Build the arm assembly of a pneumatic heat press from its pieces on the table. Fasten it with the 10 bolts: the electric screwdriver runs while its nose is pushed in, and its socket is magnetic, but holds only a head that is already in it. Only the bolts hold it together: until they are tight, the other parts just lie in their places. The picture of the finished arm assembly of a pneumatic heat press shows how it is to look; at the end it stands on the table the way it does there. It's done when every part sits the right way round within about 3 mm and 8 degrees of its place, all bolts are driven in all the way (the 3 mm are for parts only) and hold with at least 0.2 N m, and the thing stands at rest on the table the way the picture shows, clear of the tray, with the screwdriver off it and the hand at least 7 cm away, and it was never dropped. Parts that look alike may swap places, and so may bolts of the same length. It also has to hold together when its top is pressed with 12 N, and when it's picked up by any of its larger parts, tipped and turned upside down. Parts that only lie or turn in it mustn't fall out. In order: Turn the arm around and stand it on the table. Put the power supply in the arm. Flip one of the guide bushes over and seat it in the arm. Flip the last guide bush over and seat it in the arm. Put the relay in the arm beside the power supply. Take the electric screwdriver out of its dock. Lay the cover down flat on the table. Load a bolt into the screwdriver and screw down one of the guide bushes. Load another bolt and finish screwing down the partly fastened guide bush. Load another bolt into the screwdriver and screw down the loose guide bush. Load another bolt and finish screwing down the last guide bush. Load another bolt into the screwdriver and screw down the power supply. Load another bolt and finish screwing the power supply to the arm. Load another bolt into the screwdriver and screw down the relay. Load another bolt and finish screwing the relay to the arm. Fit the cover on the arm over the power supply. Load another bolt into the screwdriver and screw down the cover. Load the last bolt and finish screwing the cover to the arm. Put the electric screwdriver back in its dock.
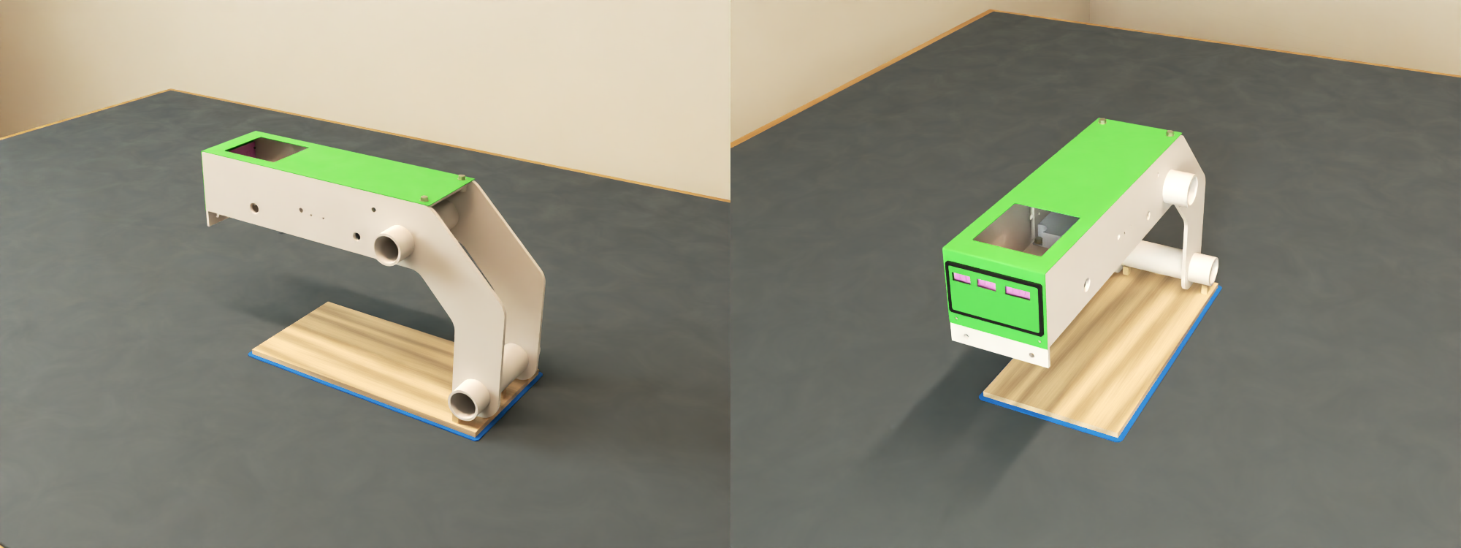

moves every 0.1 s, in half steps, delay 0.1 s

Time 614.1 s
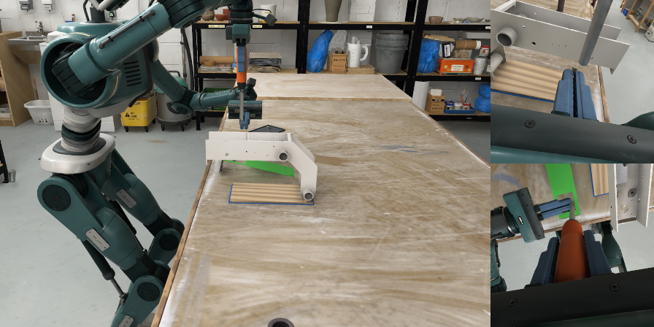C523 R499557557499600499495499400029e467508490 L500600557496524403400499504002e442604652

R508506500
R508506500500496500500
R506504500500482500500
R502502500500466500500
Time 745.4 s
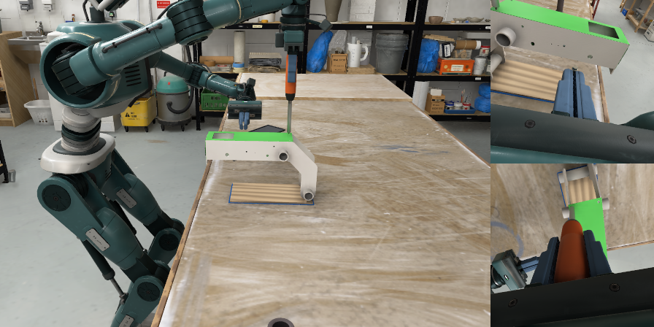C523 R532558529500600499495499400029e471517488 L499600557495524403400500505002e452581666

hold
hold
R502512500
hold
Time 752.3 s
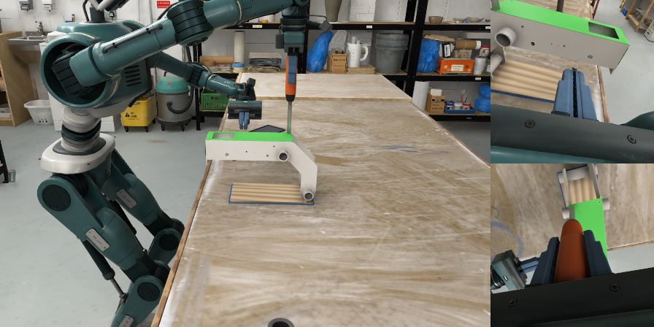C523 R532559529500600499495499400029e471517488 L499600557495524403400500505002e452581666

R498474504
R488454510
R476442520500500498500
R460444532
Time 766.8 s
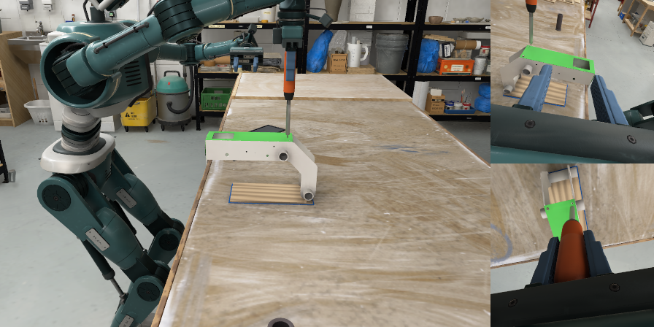C523 R530554514501600499496499400029e467514476 L501561582496524403400500505050e445562680

R506504498
R508504498
R506504498
R504504500
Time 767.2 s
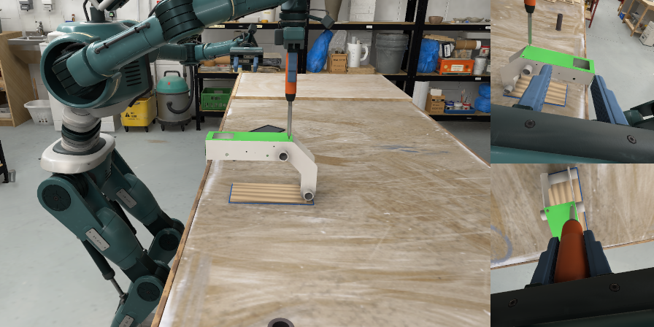C523 R531555514500600499496499400029e467515477 L501561582496524403400499504050e445562680

R502504500
R500504500
hold
R500502500
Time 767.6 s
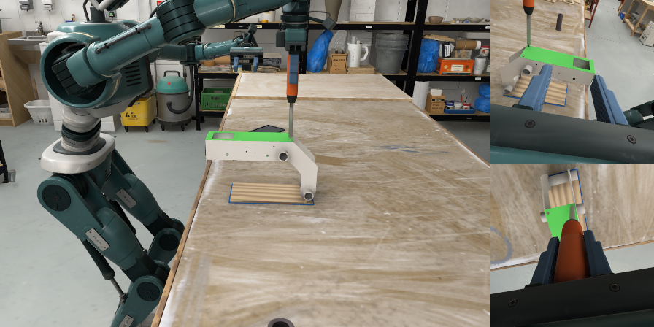C523 R531556514500600499496499400029e468516477 L501561582496524403400500504050e445562680

hold
R500500500
hold
hold
hold
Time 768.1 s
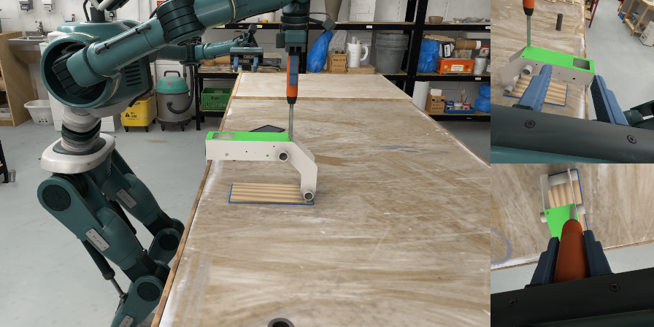C523 R532557514500600499496499400029e468516477 L501561582496524403400500504050e445562680

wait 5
R500500500
R498502500
R498504500
hold
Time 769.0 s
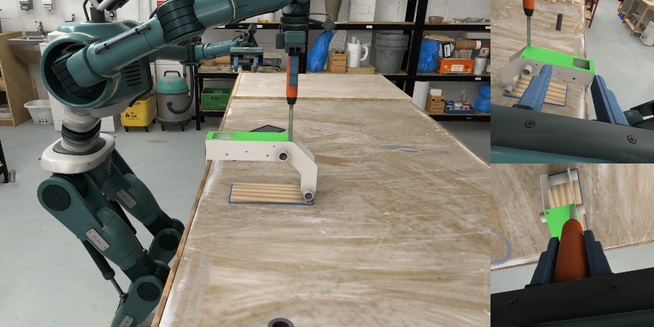C523 R531557514501600499496499400029e468516476 L501561582496524403400500505050e445562680

hold
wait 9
R500502498
hold
R498502498
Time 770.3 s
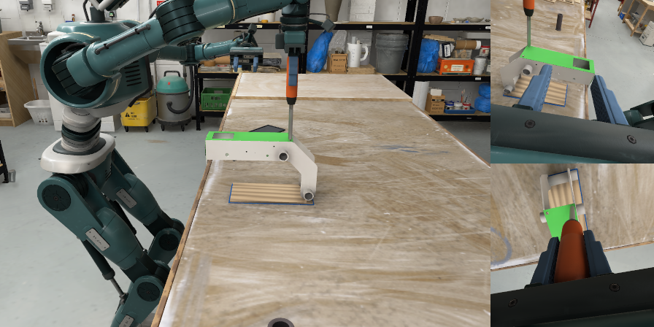C523 R531557514501600500496500400029e468516476 L501561582496524403400500504050e445562680

R498502498
hold
R502500500
hold
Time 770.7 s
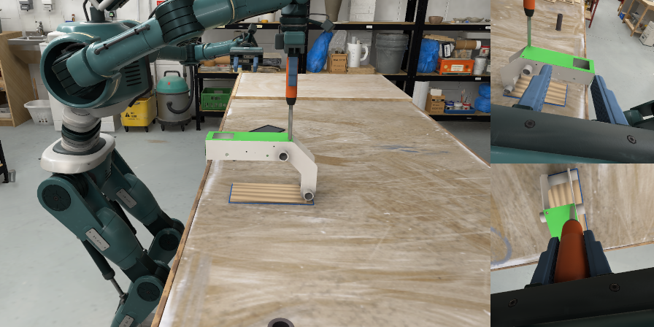C523 R531557514501600500496500400029e468516476 L501561582496524403400500504050e445562680

hold
hold
hold
hold
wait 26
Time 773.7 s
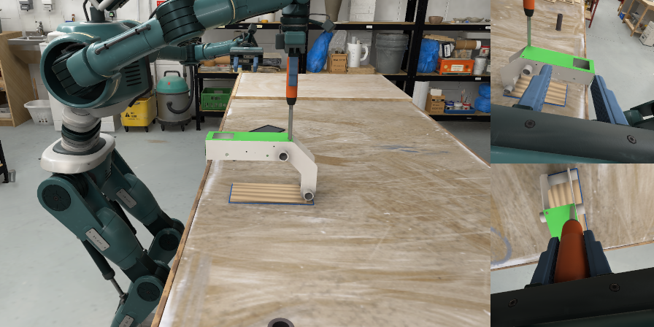C523 R531557514500600499496499400029e468516476 L501561582496524403400500505050e445562680

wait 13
R500502500
R500506500
R502508500
R502510500
R502512500
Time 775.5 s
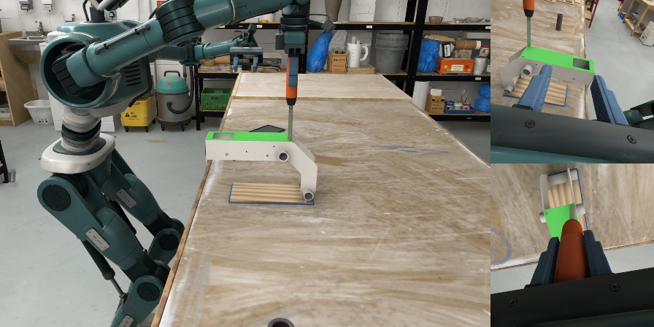C523 R531558514500600499496499400029e468516476 L501561582496524403400500505050e445562680

hold
R502510500
R502512500
hold
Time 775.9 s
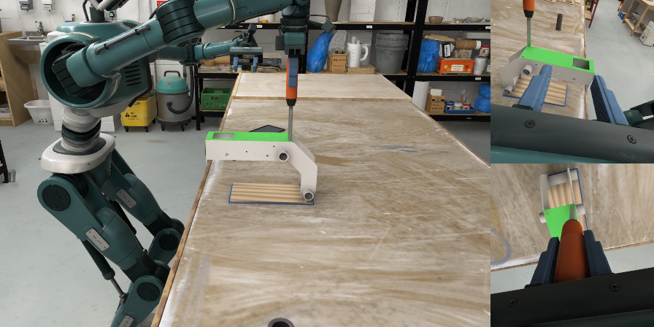C523 R531558514500600499496499400029e468517476 L500561582496524403400500505050e445562680

hold
hold
hold
R502512500
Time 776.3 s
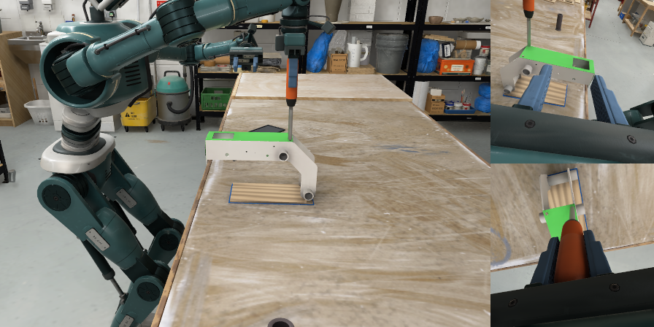C523 R531558514500600499496499400029e468517476 L500561582496524403400500505050e445562680

hold
hold
R502512500
hold
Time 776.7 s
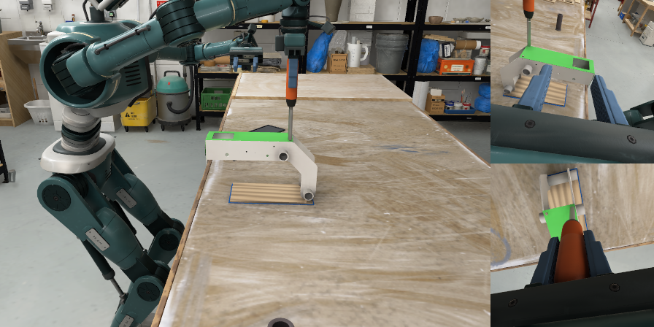C523 R531559514501600499496499400029e468517476 L500561582496524403400500505050e445562680

R502512500
R502512498
hold
hold
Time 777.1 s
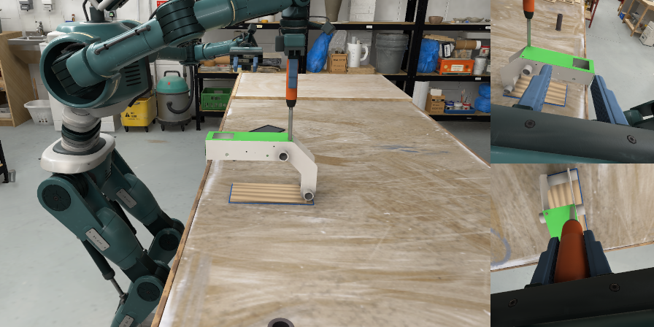C523 R531559514501600499496499400029e468517476 L500561582496524403400500504050e445562680

R502512500
hold
hold
R502512498
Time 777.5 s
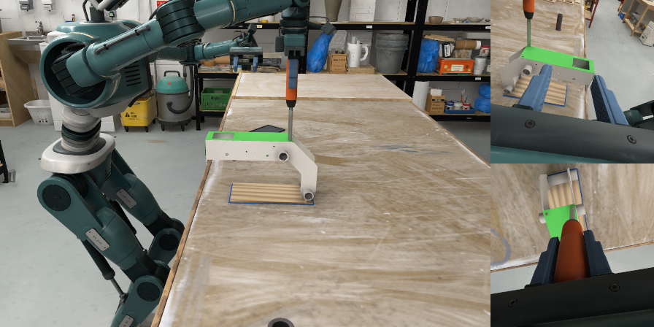C523 R531559514501600499496499400029e468517476 L500561582496524403400500505050e445562680

hold
hold
hold
hold
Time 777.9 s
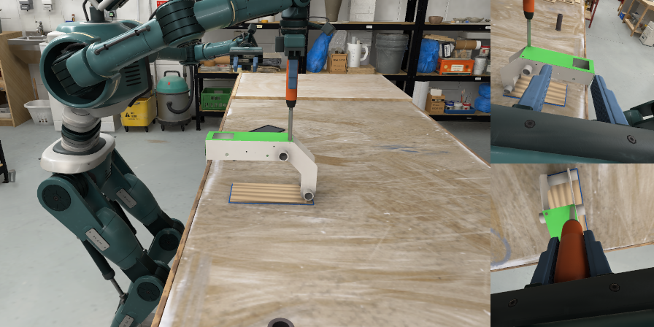C523 R531559514501600499496499400029e468517475 L500561582496524403400500504050e445562680

hold
hold
hold
hold
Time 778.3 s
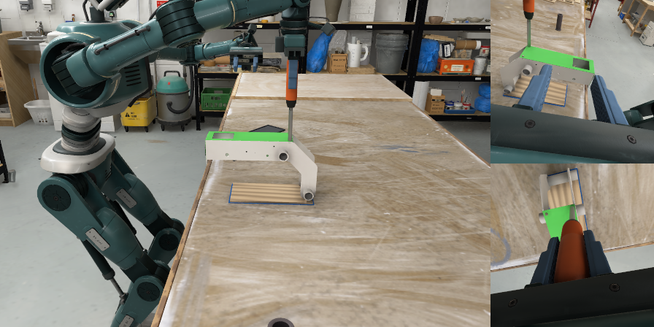C523 R531559514501600499496499400029e468517475 L500561582496524403400500505050e445562680

hold
hold
hold
hold
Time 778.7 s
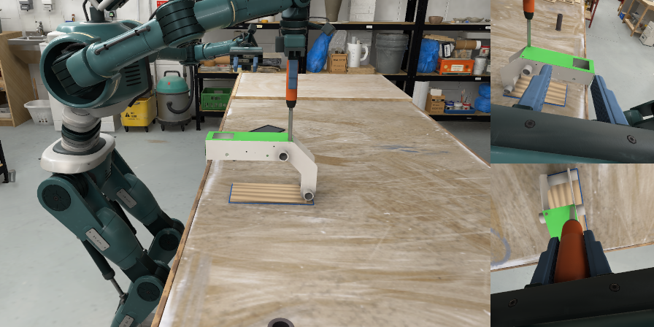C523 R531559514501600499496499400029e468517475 L500561582496524403400500505050e445562680

hold
hold
hold
hold
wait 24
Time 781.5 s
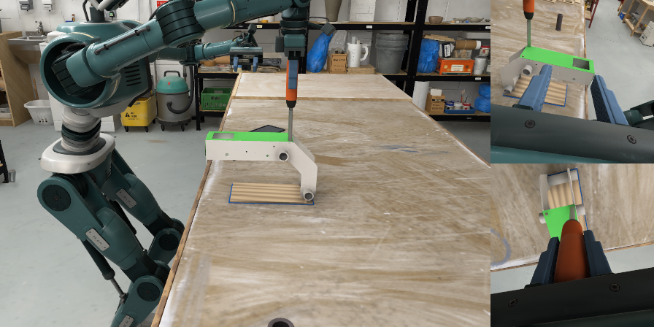C523 R531559514501600499496499400029e468517475 L500561582496524403400500505050e445562680

hold
hold
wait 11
R502506500
R502500500
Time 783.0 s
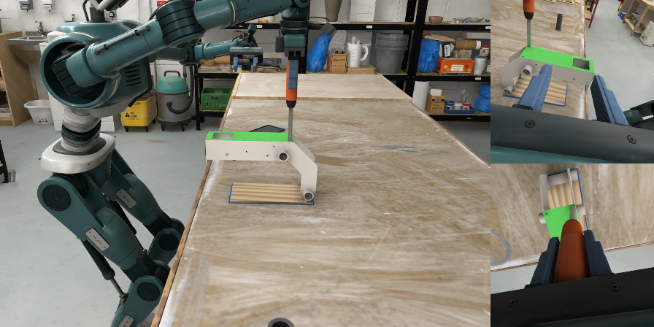C523 R531559514501600499496499400029e468517476 L500561582496524403400500505050e445562680

R502490500
R500482500
R500472500
R500464502
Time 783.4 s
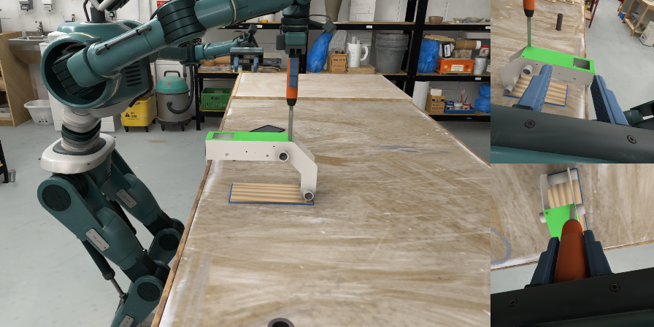C523 R532556514500600499495499400029e468516477 L501561582495524403400499505050e445562680

R500472502
R500482500
hold
R500496500
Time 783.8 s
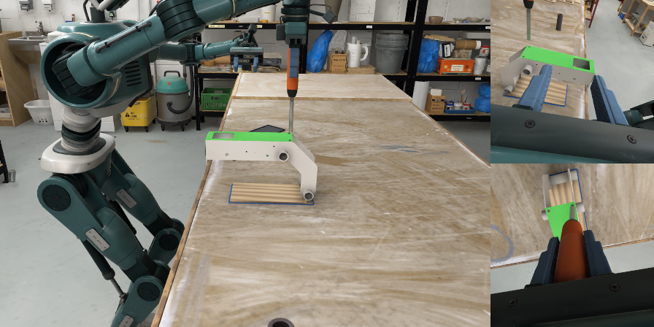C523 R532552514500600499496499400029e467514478 L501561582496524403400500505050e445562680

hold
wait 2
B500498500
B500494500
B500488500
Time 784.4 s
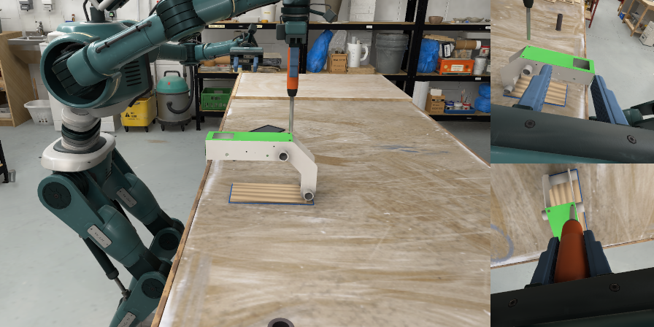C523 R532552514500600499496499400029e468514477 L501561582496524403400500505050e445562679

B500483500
B501479500
B501475500
B501471500
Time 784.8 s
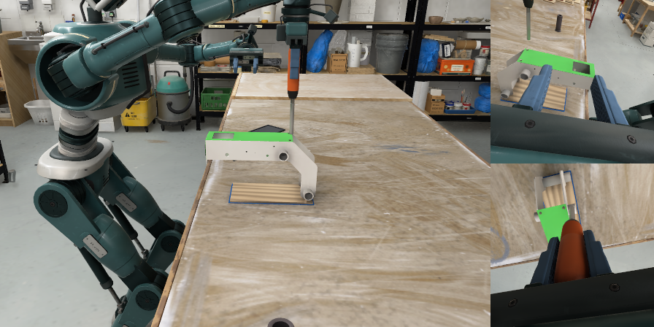C523 R532552506500600499496499400029e467514469 L501561574496524403400500504050e445562670

B500468500
B500465500
B501463500
B501462500
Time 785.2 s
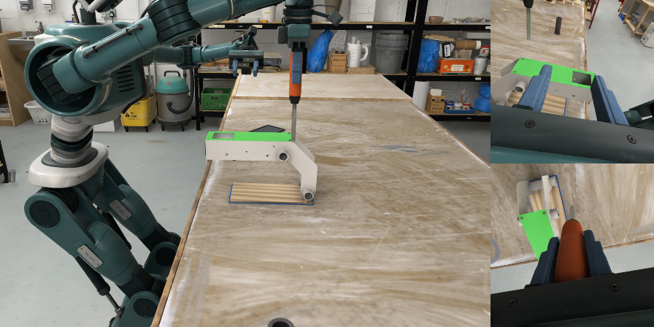C523 R531552492500600499496499400029e467514454 L500561560496524403400500504050e444562656

B501462500
B501463500
B501464500
B500465500
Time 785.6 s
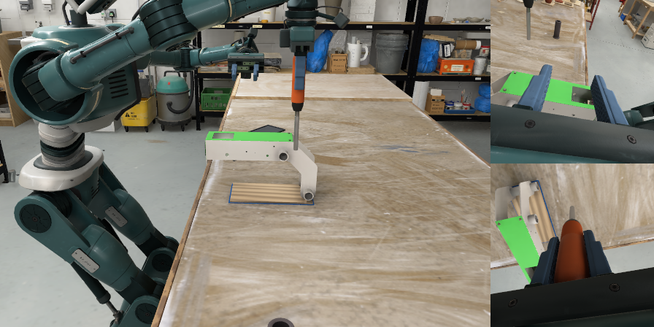C523 R531552476500600499496499400029e467514438 L500561544496524403400500505050e444562640

B500467500
B501470500
B501473500
B501477500
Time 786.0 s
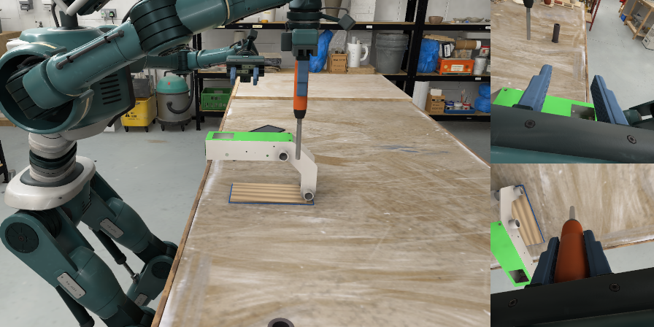C523 R531552462501600499496499400029e467514425 L500561530496524403400500504050e444562627

B500482500
B500487500
B500492500
hold
